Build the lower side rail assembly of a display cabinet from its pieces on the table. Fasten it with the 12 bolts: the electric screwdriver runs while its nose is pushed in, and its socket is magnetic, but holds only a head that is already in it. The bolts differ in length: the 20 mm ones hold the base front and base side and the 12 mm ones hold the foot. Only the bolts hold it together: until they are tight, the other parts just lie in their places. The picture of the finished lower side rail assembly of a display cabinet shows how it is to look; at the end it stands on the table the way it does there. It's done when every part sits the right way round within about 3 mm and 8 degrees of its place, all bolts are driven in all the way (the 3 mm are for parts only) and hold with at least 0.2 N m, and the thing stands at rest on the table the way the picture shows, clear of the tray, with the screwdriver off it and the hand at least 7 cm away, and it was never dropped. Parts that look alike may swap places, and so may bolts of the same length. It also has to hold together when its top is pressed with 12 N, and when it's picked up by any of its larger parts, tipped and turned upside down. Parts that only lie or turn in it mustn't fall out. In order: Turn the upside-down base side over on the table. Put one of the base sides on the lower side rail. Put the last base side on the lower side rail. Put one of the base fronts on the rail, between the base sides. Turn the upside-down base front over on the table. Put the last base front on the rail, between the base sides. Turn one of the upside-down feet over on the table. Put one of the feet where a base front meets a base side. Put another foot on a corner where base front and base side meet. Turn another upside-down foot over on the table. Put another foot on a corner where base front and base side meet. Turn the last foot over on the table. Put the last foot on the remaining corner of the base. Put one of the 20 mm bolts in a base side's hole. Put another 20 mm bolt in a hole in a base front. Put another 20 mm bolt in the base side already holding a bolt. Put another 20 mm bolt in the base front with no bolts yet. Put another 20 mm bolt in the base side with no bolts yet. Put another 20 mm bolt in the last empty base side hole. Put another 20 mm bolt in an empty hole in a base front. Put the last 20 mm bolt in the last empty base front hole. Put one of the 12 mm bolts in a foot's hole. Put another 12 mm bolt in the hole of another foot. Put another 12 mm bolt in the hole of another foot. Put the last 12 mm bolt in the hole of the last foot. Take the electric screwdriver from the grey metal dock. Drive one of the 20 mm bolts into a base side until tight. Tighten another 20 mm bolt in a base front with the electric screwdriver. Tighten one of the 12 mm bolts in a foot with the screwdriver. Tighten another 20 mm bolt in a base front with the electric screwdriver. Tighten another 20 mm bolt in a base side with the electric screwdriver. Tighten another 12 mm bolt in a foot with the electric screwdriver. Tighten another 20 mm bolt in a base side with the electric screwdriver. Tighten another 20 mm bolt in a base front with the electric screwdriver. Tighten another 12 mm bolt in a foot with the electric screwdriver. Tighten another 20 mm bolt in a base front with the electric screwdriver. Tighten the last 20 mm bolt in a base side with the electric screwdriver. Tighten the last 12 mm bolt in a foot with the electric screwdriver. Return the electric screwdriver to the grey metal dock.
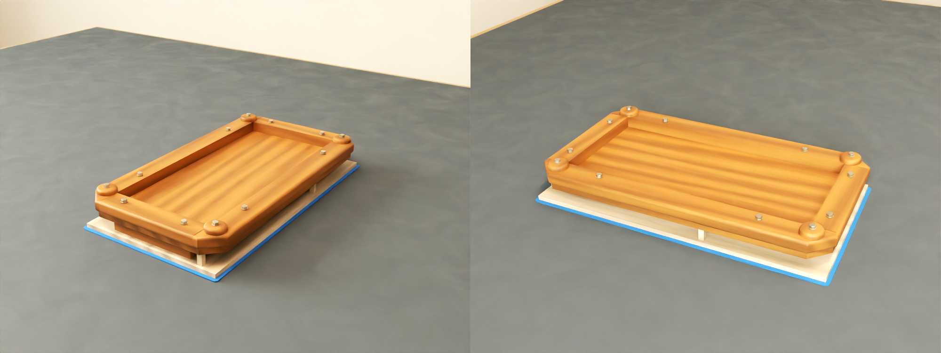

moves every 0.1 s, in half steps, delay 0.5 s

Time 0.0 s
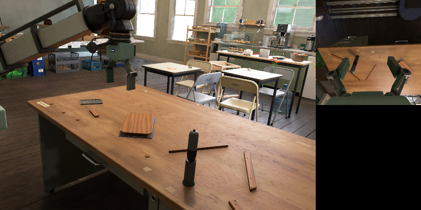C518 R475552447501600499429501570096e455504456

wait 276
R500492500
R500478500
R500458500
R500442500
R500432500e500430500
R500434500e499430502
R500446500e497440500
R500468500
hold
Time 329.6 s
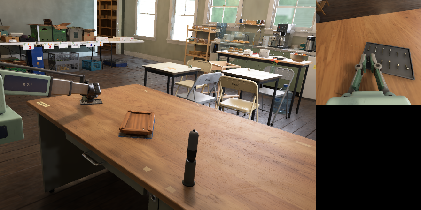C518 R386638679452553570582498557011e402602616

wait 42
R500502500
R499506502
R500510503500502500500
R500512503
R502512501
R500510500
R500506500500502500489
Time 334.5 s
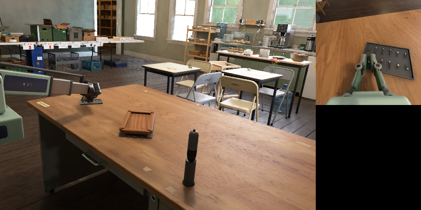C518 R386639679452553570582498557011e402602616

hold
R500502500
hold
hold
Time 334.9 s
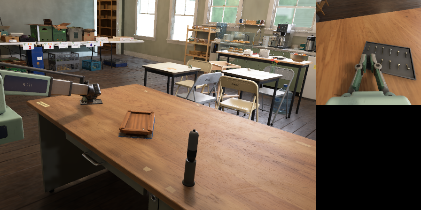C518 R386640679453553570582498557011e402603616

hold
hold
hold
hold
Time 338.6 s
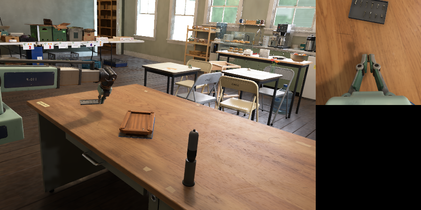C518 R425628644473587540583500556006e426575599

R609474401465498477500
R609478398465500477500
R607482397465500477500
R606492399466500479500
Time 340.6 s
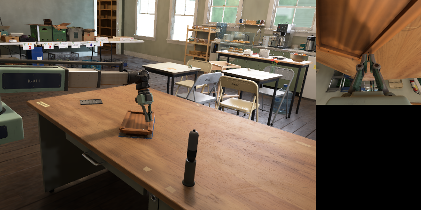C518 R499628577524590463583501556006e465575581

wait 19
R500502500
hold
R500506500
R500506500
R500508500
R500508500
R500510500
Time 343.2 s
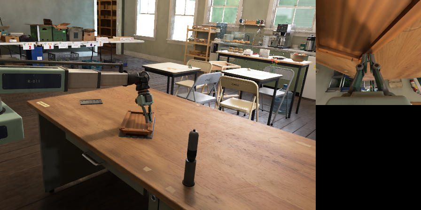C518 R499629577524590463583501556006e465575581

R500510500
R500508500500500500515
R500504500500500500503
hold
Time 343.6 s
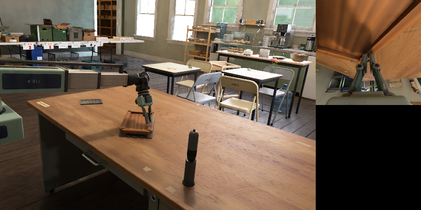C518 R499630577524590463583501556006e465576581

hold
hold
hold
hold
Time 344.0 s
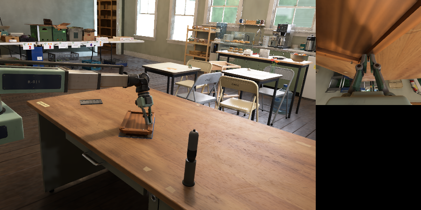C518 R499631577524590463583501556017e465578581

hold
hold
hold
hold
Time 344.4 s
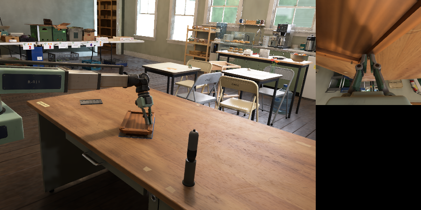C518 R499631577524590463583501556008e465578581

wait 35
R500498500500500500505
R498494499
R498488499500498500500
R497482500
R488478514503490502500
R471480534507478505500
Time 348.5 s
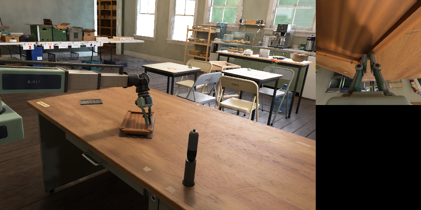C518 R499631577524590463583501556008e465578581

R448482556511460508500
R427482578514446512503
R414480594516434516503
R407478601515428520503
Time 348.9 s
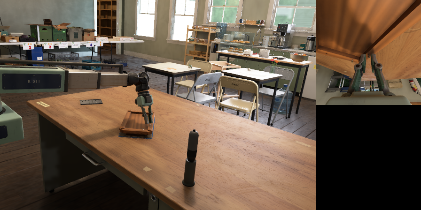C518 R498629577524590464582501557013e464575581

R405480604515426523496
R403478603513426524500
R402482604512426525500
R400486603509426526500
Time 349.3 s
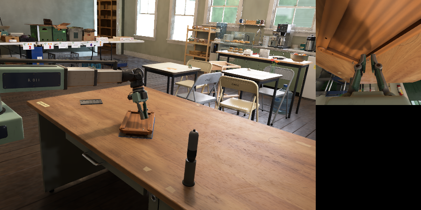C518 R488626588527593476565501576015e454571583

R398496602505426528500
R398504602502424528500
R400512600498424528500
R400518600496426527500
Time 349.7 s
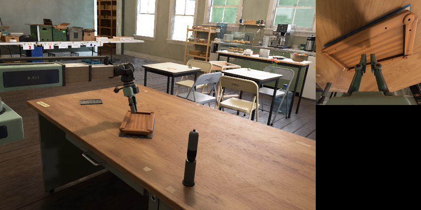C518 R472622605521597493529501596011e443566589

R401520599493426527500
R401520599492426526500
R401518599490426525500
R401518599485426524500
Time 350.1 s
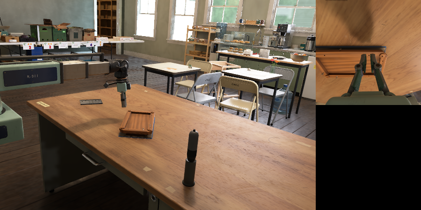C518 R455622621508600500487501599011e436565600

R402516597484426523500
R405518597481426521500
R406518598480426518500
R406518598480426515500
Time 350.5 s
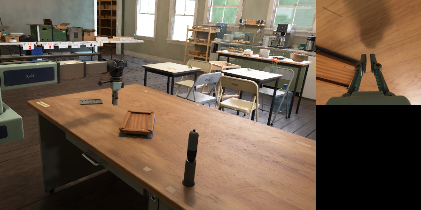C518 R437626638493600494444501583011e430568617

R405518600476426513500
R404518601476426510500
R403518603475426507500
R403520603475426504500
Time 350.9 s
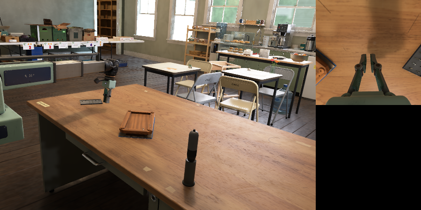C518 R421628654488597480415500553011e421571639

R409524597474428502500
R418530589476434500500
R435532571481448499500
R455530546488466499500
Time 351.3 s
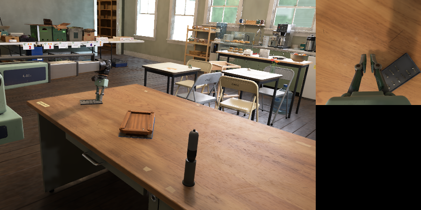C518 R408631667493593465402500519011e405576663

R474522526493482500500
R487512511497492500500
hold
hold
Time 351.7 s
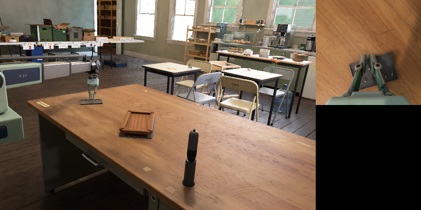C518 R393636683510587452402500480011e386583684

hold
hold
hold
hold
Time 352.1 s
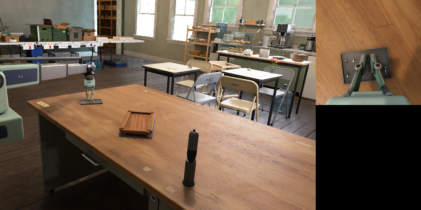C518 R391638685512586451403499474011e381586688

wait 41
R501502498
R501504498500502500500
R500508497
R500512497500504500500
R500512497
R501510498500500500500
R498506499500494500500
R496502499500486500500
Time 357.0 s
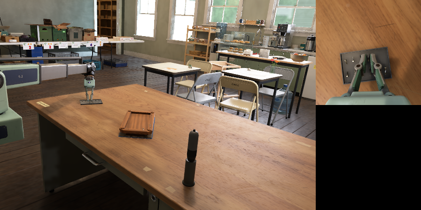C518 R391638684512586451403499475011e381587688

R492500497500476500500
R491500496500466500500
R491500496500458500500
R491500496500452500500
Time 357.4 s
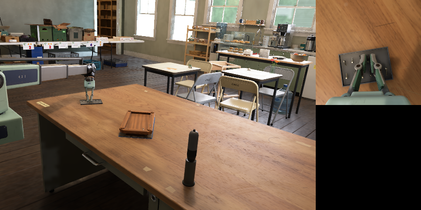C518 R391640684512586451403499475011e381588688

R491500496500450500500
R492500494500450500500
R493500493500450500500
R493500493500450500500
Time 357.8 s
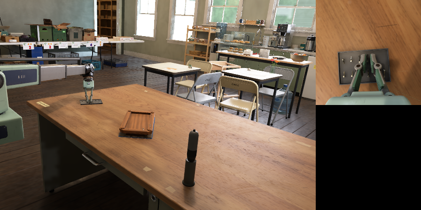C518 R390640683519586454408499460011e376588686

R493500493500450500500
R495500494501456498500
R496500495501464498500
R496498495501476498500
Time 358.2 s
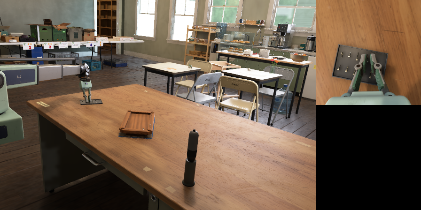C518 R389640683530586460421499439011e369588681

R497496498500486500500
R498492499498494496500
R499490502494498491500
R498490503488500482500
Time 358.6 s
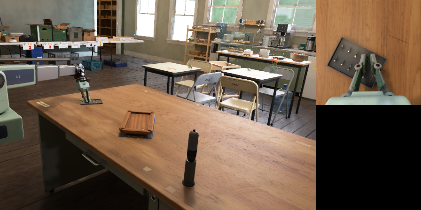C518 R388640681540586469439499421011e363588675

R497492505482500473500
R497494505479500468500
R497496505479500471500
R498498503485500477500
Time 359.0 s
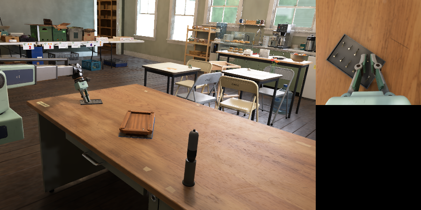C518 R388639681543586472446500416011e361588673

R499500502490500486500
hold
hold
hold
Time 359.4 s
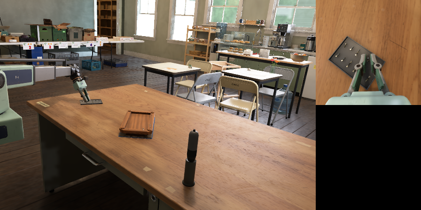C518 R387638682556575464446499416011e355592679

hold
hold
hold
hold
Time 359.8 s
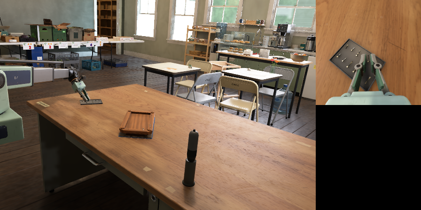C518 R387638682560569461446499416011e353595680

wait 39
R500500500498500499500
R500500500497500498500
R499502502494500491500
R499502502488500482500
R498506503483500476500
R496508502483500476500
R496512502486498478500
R499512502
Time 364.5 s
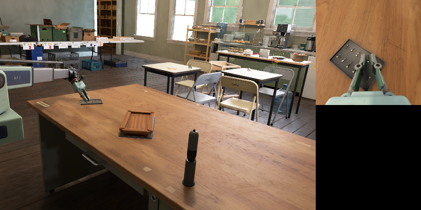C518 R387638682562567459446499416011e352595681

R500510500496500492500
R500506500
R500504500498500499489
hold
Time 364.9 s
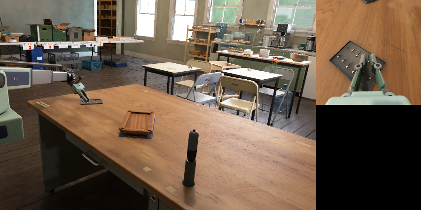C518 R386639682569556455446499416011e348603684

R500500500500500500500
hold
hold
hold
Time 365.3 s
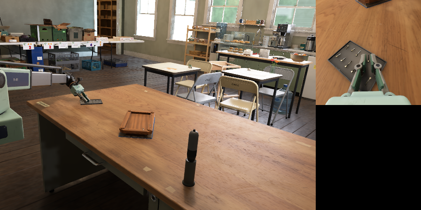C518 R386641682571553454446499416011e347605685

hold
hold
hold
hold
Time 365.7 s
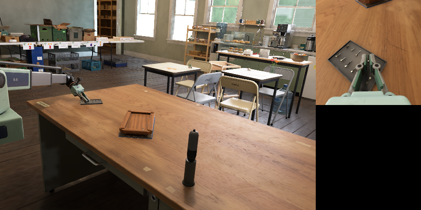C518 R386641682571553454446499416006e347606685

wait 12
R500496500
R500490500
R501482498
R507476490502500504500
R521476471504500508500
R537478448510500514500
R555478422515500520500
R568478404518500527500
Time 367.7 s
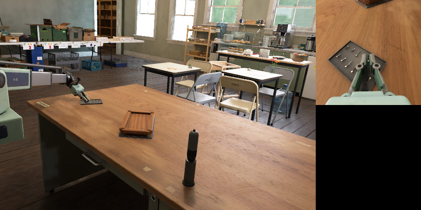C518 R386639682571553454446499416006e347604685

R575476394519500528500
R577474391520500531500
R577474391520500531500
R577476391520500531500
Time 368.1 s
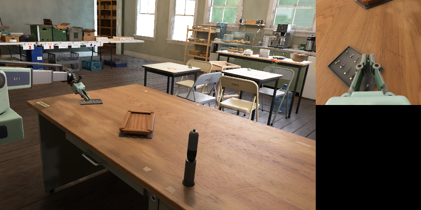C518 R392635674567561457446499416006e353598677

R577480391521500529500
R576482392521500529500
R576484389522500531500
R576484389521500532500
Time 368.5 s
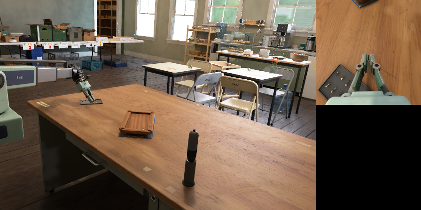C518 R405631656555575464446499416006e369587656

R577488388521500532500
R576490389520500531500
R577490391520500531500
R575488391521500529500
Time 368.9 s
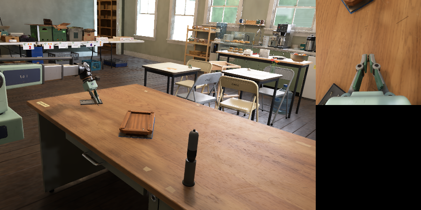C518 R416629641543586472447499415006e386578634

R576486389521500529500
R577486388521500529500
R577486388520500531500
R578488386520500531500
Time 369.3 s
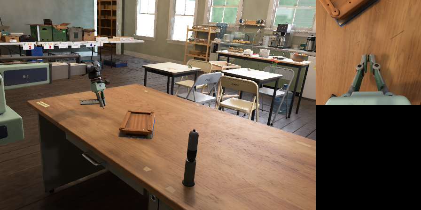C518 R429627623527595483447499415006e404571612

R577488388520500531500
R577488388520500531500
R576488389520500531500
R575488391520500531500
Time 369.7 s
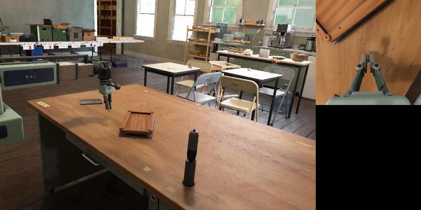C518 R443625603508600495447500415006e422567590

R575490391520500531500
R573496390520500531500
R574504388520500531500
R569514395519500528500
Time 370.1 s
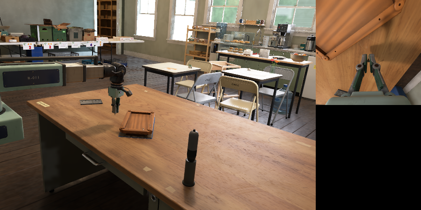C518 R455623585490599506447500415006e440566569

R561522411517500524500
R545528434512500518500
R529530459506500512500
R515524479
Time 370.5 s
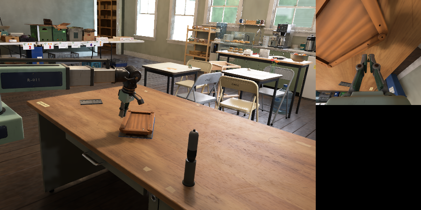C518 R465622570475596516447500415006e459567549

R506514492
hold
hold
R500502500
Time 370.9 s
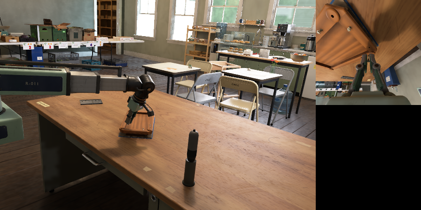C518 R474627557464590524447501415006e472573536

hold
hold
hold
hold
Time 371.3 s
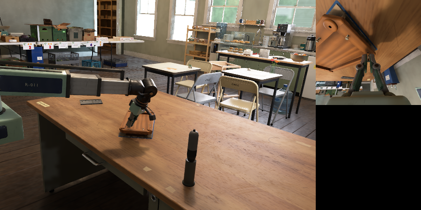C518 R475628557463590524447501415006e473574535

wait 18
R502504501
R502506501
R502508501
R502506501499500502500
R503506500
R503506500
R500508500
R500510500
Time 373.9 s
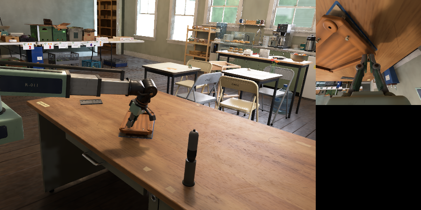C518 R475629557463590524447500415006e473575535

hold
R500506500500500500515
R500504500500500500503
hold
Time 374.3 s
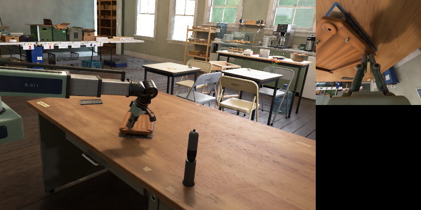C518 R475630557463590523447500415006e474576535

hold
hold
hold
hold
